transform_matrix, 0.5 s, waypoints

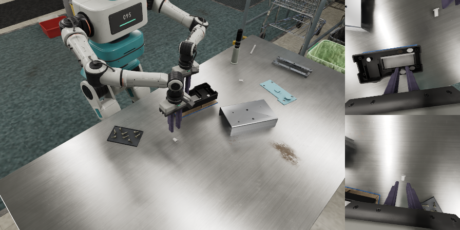R 584 -152 845, 1 0 -100, -22 -98 0, 27. L 460 64 842, -1 0 -100, -31 -95 1, 22. Base. Camera 1119 -791 1745, -46 54 -70, 75 66 1
right matrix: 0.977 -0.215 0.005 0.584 -0.215 -0.977 0.001 -0.152 0.005 -0.002 -1.000 0.845; gripper: 0.027
left matrix: 0.950 -0.312 -0.008 0.460 -0.312 -0.950 -0.003 0.064 -0.007 0.005 -1.000 0.842; gripper: 0.022
base: 0.000 0.000 0.000

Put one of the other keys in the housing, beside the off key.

left matrix: 0.950 -0.312 -0.008 0.460 -0.312 -0.950 0.002 0.064 -0.008 0.000 -1.000 0.840; gripper: 0.016
